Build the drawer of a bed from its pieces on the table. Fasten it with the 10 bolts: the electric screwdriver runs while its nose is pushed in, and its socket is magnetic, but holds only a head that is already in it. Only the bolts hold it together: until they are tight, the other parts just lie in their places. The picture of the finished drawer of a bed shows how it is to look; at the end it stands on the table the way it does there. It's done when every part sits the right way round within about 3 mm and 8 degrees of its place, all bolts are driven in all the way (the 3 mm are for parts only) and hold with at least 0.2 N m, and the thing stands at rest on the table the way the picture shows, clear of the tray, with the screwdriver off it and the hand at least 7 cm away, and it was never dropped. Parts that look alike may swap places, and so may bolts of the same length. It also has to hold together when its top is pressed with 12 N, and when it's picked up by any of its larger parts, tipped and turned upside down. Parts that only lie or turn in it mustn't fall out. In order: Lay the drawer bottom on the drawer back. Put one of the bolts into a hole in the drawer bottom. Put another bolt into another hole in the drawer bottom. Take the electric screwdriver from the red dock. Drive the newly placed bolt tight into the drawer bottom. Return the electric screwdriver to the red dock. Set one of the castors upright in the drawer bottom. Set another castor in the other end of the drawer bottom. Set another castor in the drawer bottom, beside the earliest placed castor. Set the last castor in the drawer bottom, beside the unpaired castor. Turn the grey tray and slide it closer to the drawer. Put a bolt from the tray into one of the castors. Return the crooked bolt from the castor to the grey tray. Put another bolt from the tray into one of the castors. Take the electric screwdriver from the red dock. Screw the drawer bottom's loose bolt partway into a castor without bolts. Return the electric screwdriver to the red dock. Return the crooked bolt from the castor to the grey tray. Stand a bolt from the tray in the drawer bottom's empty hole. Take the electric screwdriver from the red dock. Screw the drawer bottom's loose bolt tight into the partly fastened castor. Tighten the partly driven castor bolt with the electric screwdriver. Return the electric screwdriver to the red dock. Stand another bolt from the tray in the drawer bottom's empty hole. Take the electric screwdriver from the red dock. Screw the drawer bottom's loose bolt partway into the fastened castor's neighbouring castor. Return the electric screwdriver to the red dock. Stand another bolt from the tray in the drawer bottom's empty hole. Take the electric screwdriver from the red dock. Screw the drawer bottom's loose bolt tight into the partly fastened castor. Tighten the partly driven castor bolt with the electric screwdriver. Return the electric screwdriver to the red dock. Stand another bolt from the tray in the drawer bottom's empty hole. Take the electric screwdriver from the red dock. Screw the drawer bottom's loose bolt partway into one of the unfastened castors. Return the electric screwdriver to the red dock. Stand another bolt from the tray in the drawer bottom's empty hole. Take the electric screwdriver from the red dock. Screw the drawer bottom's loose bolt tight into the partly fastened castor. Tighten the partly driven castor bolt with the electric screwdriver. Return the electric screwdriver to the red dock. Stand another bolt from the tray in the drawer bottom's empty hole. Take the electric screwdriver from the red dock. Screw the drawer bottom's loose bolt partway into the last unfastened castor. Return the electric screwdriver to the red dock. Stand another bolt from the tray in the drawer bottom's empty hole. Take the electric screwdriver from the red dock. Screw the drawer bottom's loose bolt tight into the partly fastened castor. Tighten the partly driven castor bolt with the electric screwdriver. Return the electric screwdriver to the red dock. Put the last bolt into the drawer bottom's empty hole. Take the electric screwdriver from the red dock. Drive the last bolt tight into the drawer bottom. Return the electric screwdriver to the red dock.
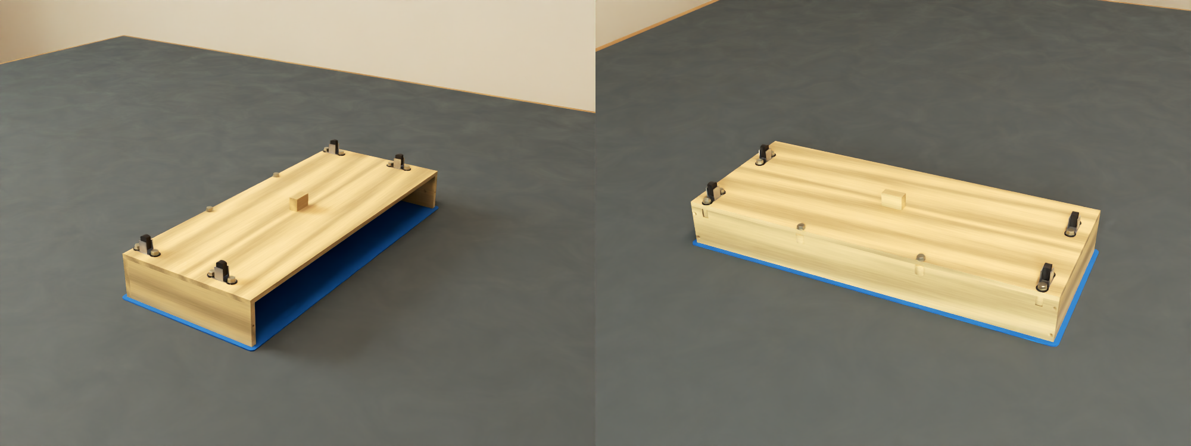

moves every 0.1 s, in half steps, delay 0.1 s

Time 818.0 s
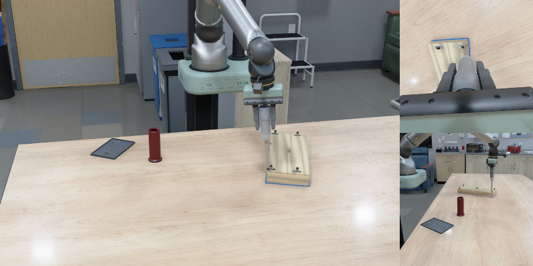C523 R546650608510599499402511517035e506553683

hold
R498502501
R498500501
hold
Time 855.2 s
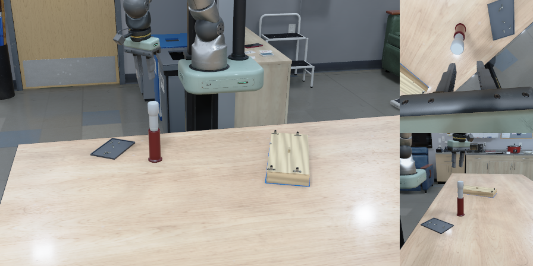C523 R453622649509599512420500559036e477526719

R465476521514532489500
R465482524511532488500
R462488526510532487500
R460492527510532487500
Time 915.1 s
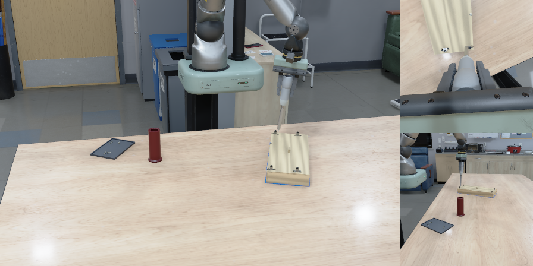C523 R570647674489599500402489517035e520527710

R501506504
hold
R500500500
R500502500
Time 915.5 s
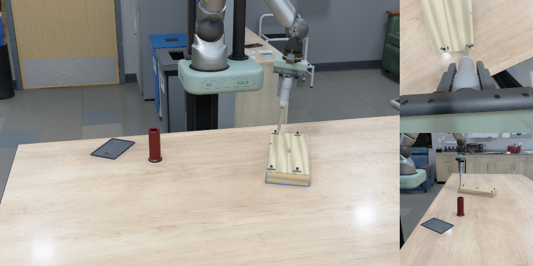C523 R571649675489599500402490517035e521527709

hold
R498504501
R500504500
R500504500
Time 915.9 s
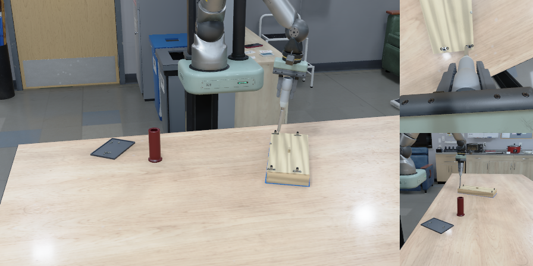C523 R570650675489599500402489517035e522528709

hold
hold
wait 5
R502498499
R502500499
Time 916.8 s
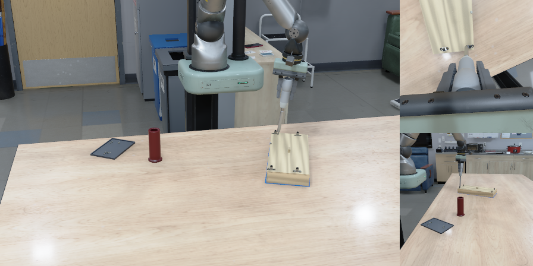C523 R571650675489599500402489517035e522528709

hold
R500502500
R500502500
R500502500
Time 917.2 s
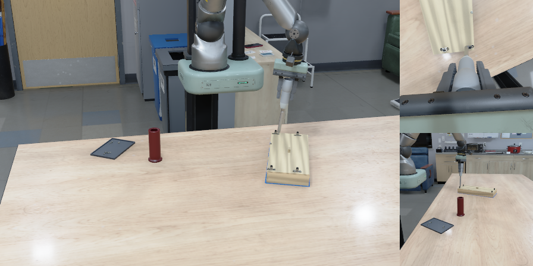C523 R571651675489599500402489517035e522528708

hold
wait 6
R498500501
R497500503
R497502500
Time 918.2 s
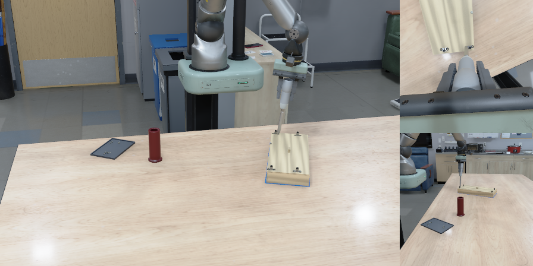C523 R570651675489599500402490517035e522528708

R499502496
R501502494
R503500497
R503500500
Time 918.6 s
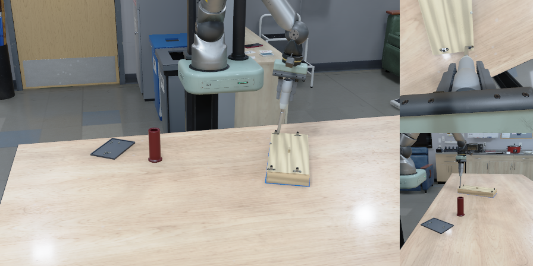C523 R570651675489599501402489517035e522529708

R500500503
hold
hold
R497500500500502497500
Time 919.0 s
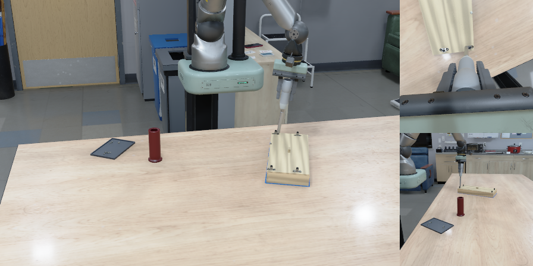C523 R570651675489599500402489517035e522528708

R494500502501502494500
R491498502499500493500
R487498503498500488500
R486498501498500488500
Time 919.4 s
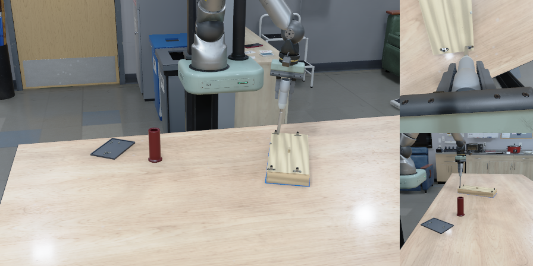C523 R568651675495600499402495518035e519526710

R487500500498500491500
R493500501499500496500
hold
hold
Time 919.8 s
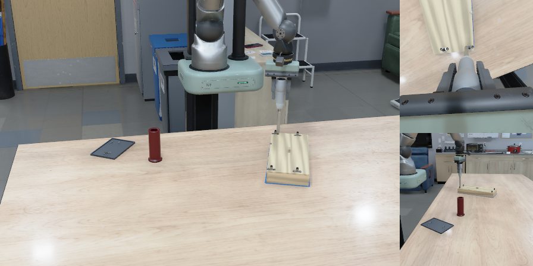C523 R567651676500600499402500518035e516525711

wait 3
R500500500500500500500
hold
R500502500
R500504500
R500506500
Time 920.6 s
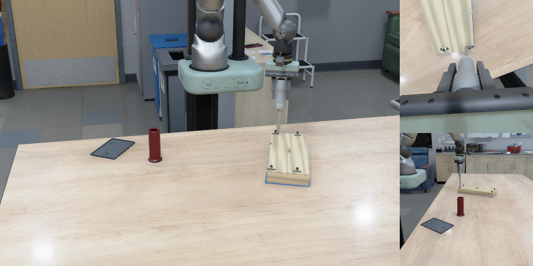C523 R567651676500600499402500518035e516525711

R500508500
hold
R500506500
R500506500
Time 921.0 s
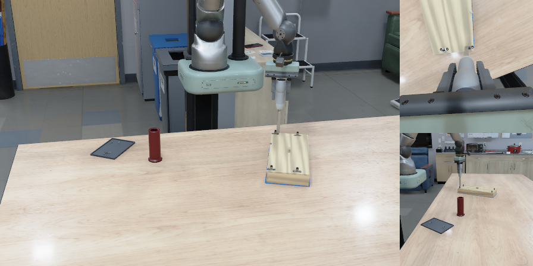C523 R567651676500600499402500518035e516526711

hold
R500506500
hold
hold
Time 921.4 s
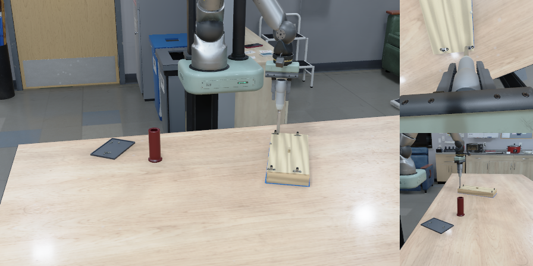C523 R567651676500600499402500517035e516526711

R500506500
hold
hold
hold
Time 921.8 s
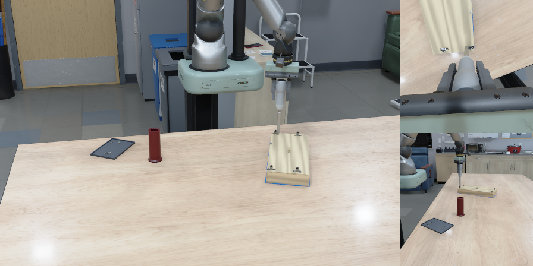C523 R567652676500600499402500517035e516526711

hold
hold
hold
hold
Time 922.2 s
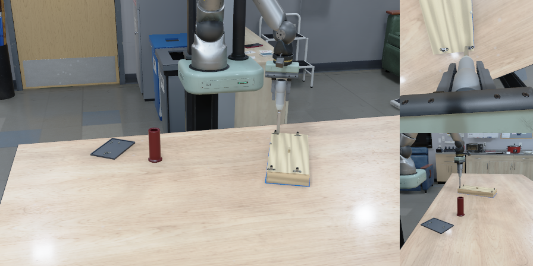C523 R567652676500600499402500517035e516526710

hold
R500500500
R500498500
hold
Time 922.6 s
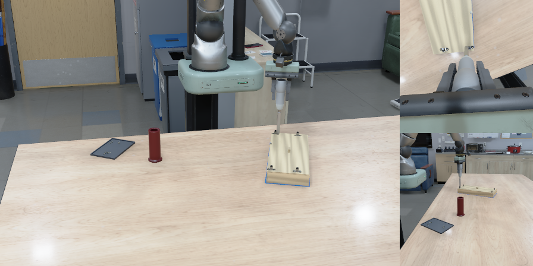C523 R567651676500600499402500518035e516526711

hold
hold
hold
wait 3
R510502497502500509500
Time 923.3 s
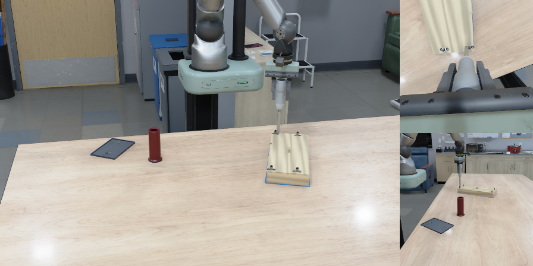C523 R567651676500600499402500518035e516525711

R526504494506500523500
R538504492507500533500
R540506493506500536500
R542510491506500536500
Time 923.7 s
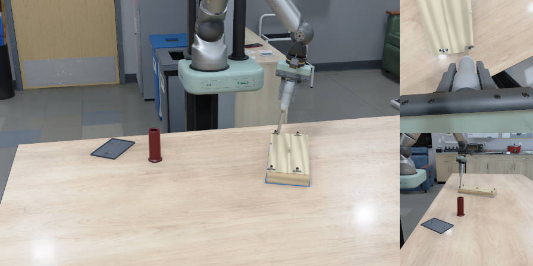C523 R574652674477597503404477517035e530533705

R540512493507500533500
R533510493505500525500
R523508497501498514500
R512500498500500503500
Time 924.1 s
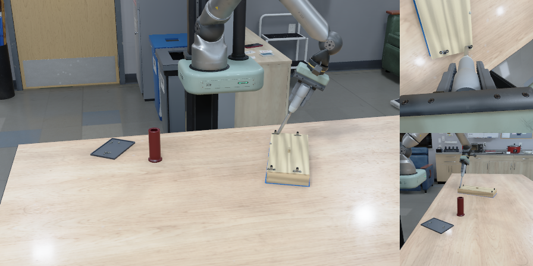C523 R581654673457590507411457516035e543543700

R501492502498500491500e482490500
R493486501499500486500
R487484503497500487500
R485482504497500484500
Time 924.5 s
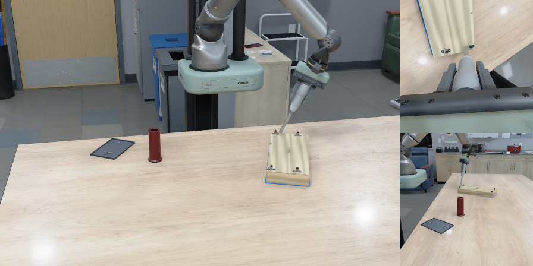C523 R580652673464593505408464516035e538539701

R481478505498500481500
R478478502498500481500
R481482502497500484500
R487486503497500487500
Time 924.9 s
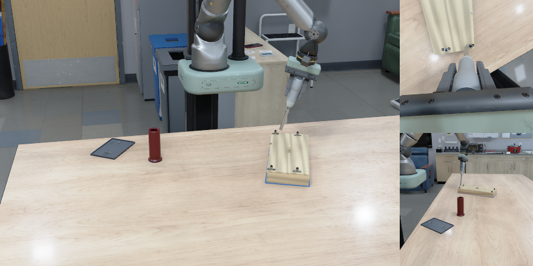C523 R576648674478597503404477517035e529532706

R488488502497500490500
R493490501
R497494500500500497500
R500498500
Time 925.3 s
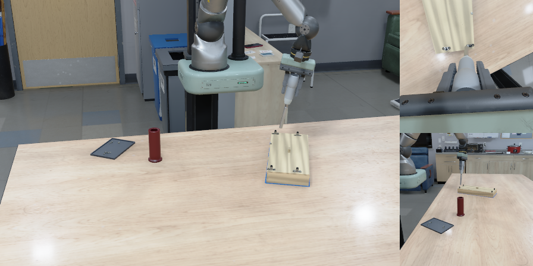C523 R574646674483598502403483517035e525529708

hold
hold
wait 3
R493488498
R482472494
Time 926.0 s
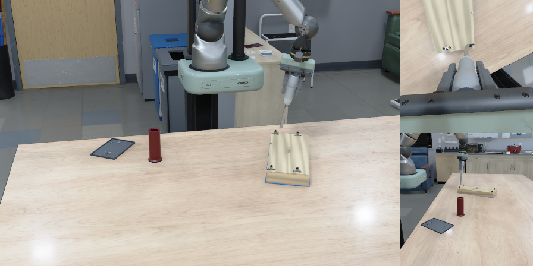C523 R574646674483599502403483517035e525528709

R461464491500502500500
R439468486500502497500
R419474481500502497500
R408480480500504497500
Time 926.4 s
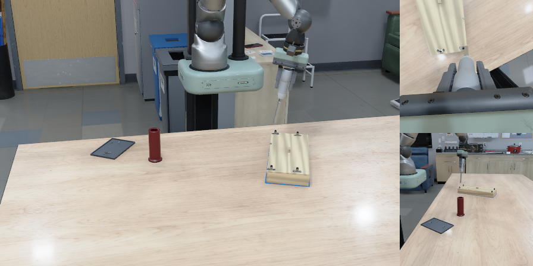C523 R564639671484599502403484518035e517523715

R403482476499506496500
R402484475499506496500e452484529
R403484476499504496500
R406486477499504496500
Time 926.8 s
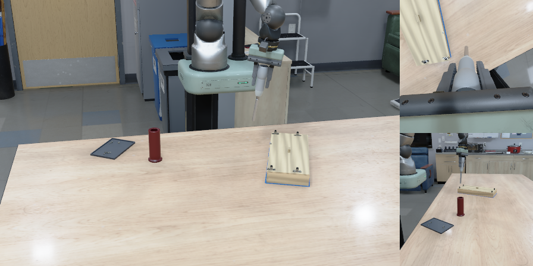C523 R542636666488599502403488522035e506519721

R405486480497504497500
R407486478499504498500
R404486475500504497500
R403486474499506496500
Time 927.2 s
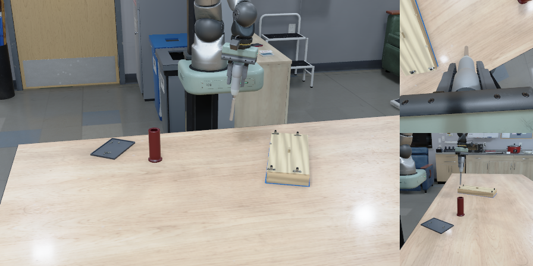C523 R524633662490600501403490524035e502518725

R402486475497506497500e462500508
R403486476497504497500
R404488475499504496500
R406488477499504496500
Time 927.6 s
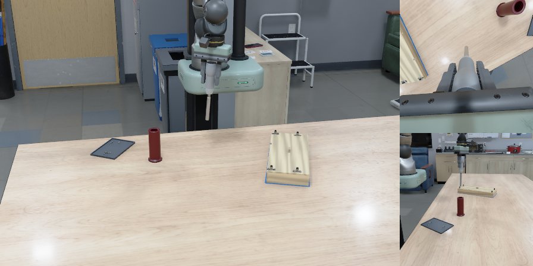C523 R500630655494600501404494528035e492518727

R404488478499506496500
R404486478499506496500
R404488478497504497500
R408490480497504497500
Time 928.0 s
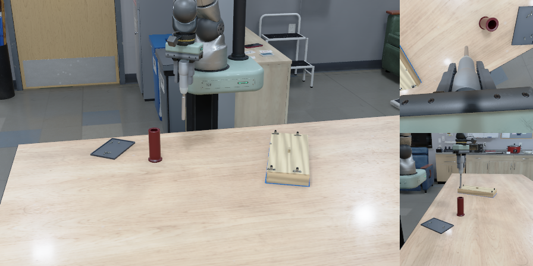C523 R481628651498600500405497532035e486520726

R417496481
R429502483499502498500
R450508487e468518490
R471514493
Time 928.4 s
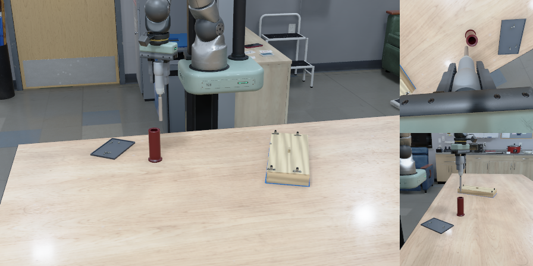C523 R461627646500600499406500534035e476524723

R487514497
hold
hold
hold
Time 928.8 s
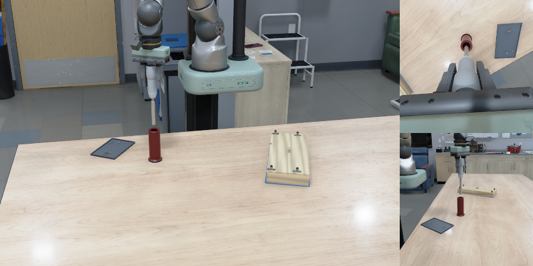C523 R459630645500600499406500534035e475525722

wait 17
R500504500
R500520500
R498538501
R498554501
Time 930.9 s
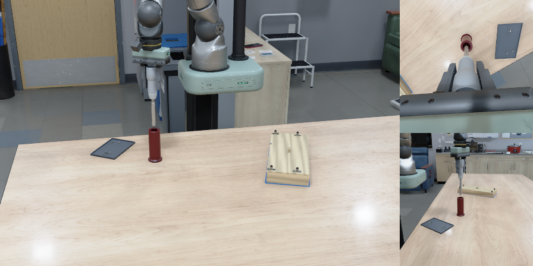C523 R459633645500600499406500534035e474527720

R500562503
R501562504
R501554502
R500546500
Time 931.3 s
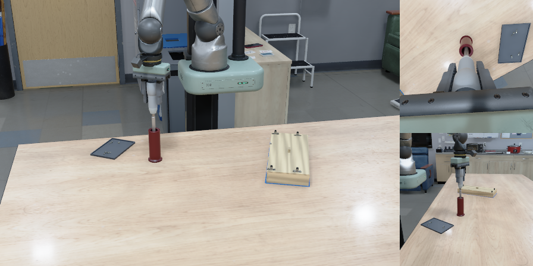C523 R459645646500600499406500534035e471530716

R500542500
R500538500
R500532500
R502526499
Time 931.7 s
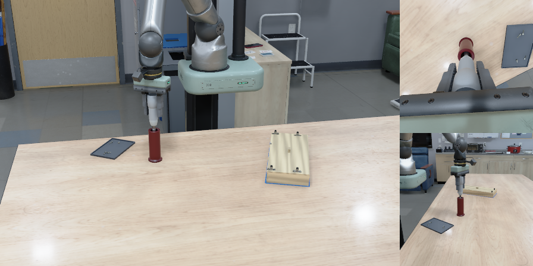C523 R459656646500600499406500534035e469535710

R500522500
R500514500
R498506501
R500502500
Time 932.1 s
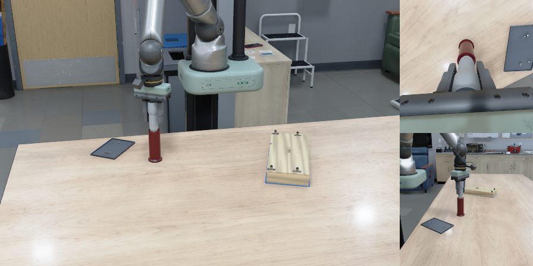C523 R459660645500600499406500534035e468537709

hold
hold
hold
R500500500500500500525
hold
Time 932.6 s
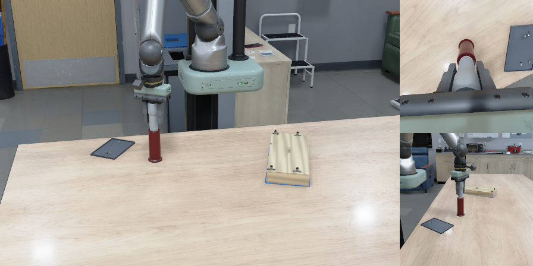C523 R459661646500600499406500534036e468537708

hold
hold
hold
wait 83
R500492500
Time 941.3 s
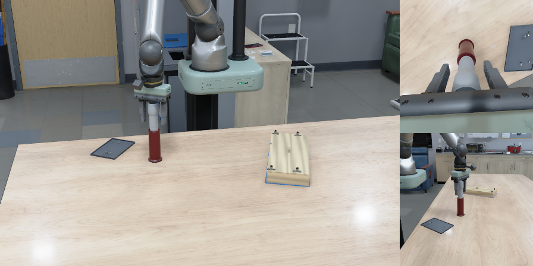C523 R459661646500600499406500534060e468537708

R500472500
R502448499e503478526
R500428497
R498414501500502500500
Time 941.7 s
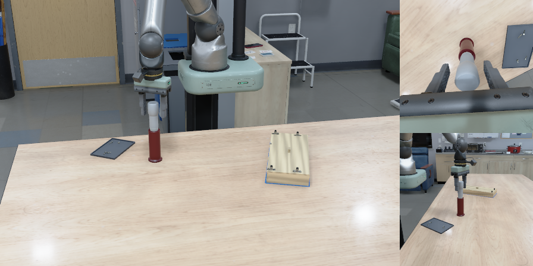C523 R459650645500600499406500534060e470532714

R497404503500508500500
R494408505500516500500
R491428508502526499500
R489450509502534499476
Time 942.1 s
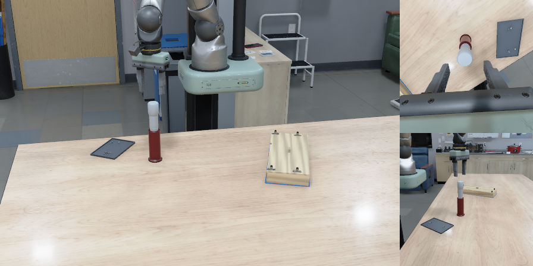C523 R458631646499600499411500545060e475525722

R489464512500536500500
R489470512500536500500
R487474513500536500500
R483476514500536500500
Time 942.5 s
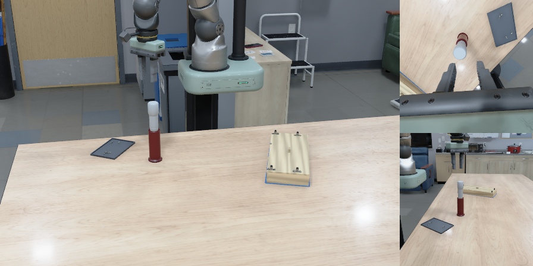C523 R455624649499600499427500568036e479522725

R483478517500536500500
R480480517500536500500
R480484517500534500500
R478486518500534500500
